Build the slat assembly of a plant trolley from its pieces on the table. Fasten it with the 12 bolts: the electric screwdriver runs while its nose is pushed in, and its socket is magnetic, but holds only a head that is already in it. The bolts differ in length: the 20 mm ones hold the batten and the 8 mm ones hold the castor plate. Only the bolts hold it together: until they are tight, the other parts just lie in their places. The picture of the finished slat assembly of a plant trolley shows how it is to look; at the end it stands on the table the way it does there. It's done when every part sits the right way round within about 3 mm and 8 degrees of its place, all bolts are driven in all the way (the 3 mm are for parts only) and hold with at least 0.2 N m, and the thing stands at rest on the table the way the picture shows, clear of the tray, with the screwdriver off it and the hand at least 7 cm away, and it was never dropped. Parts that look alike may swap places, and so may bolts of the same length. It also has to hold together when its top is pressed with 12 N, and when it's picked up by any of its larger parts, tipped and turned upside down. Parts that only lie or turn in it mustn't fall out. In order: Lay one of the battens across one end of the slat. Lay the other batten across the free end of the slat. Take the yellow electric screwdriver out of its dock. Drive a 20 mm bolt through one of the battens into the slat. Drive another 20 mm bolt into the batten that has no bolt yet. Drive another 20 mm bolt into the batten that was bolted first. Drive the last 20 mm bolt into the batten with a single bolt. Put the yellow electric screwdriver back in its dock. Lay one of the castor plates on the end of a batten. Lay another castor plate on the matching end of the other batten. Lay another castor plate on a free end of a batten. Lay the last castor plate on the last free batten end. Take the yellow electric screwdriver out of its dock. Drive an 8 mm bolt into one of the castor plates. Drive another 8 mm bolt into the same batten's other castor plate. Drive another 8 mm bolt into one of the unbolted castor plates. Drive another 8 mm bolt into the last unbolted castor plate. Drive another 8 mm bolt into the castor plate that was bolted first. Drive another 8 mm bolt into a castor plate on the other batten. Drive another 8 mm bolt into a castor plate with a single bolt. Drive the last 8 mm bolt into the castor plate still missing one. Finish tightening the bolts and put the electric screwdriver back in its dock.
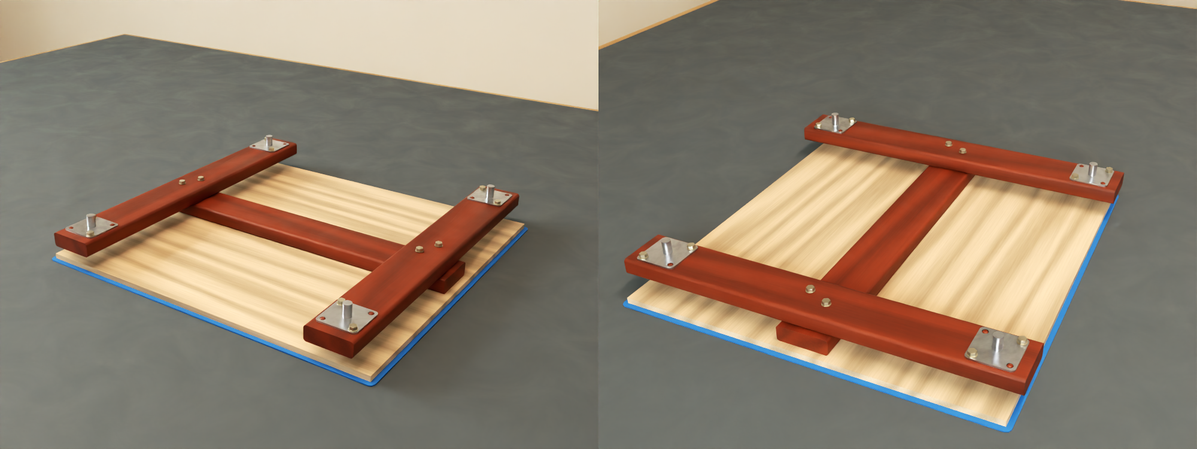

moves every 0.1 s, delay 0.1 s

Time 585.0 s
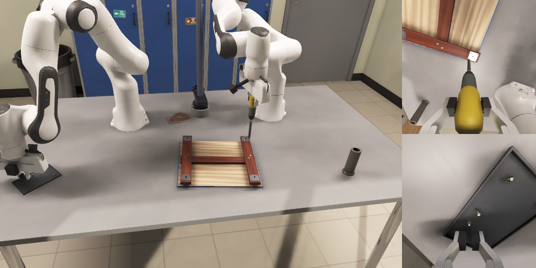C533 R340698475500600500600500491008e388560533 L558646540503600501466500594034e539577657

R500504499
R500504500 L500501499
R500503500
R500502500 L501501500
R500502500 L501500501
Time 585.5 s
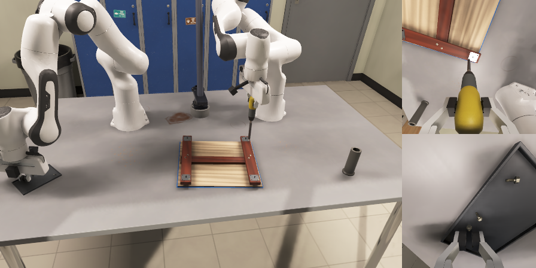C533 R340700475500600499600500491008e387561532 L558647539503600501466500594034e539576656

L500500502
R500501500 L499500502
R500501500500500500492 L499500501
L499500499
hold
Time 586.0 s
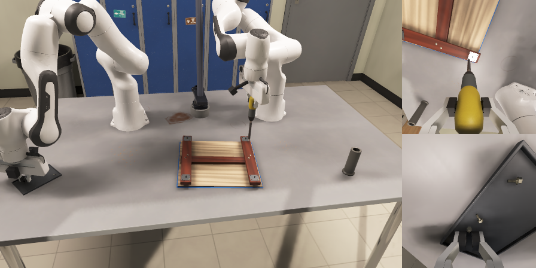C533 R340700475500600499600500491008e387562532 L557647540503600501466500594034e539577657

L500501499
L501501500
hold
hold
hold
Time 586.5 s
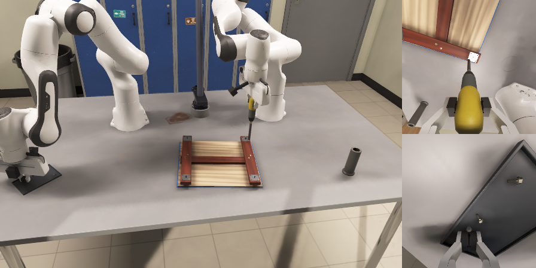C533 R340700475500600499600500491002e387562532 L558648540503600501466500594034e539576656

hold
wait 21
L501499499
hold
L501499499
L500501499
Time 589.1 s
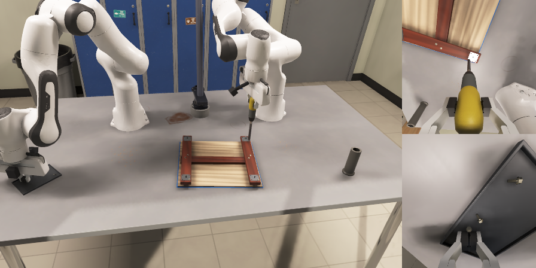C533 R340700475500600499600500491002e387562532 L558648539502600502466499594034e539576656

L500502499
hold
hold
hold
hold
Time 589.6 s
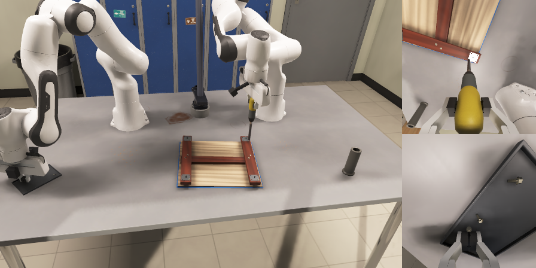C533 R340700475500600499600500491002e387562532 L558648539502600502466499594034e539576655

hold
hold
hold
L499500501
L499500502
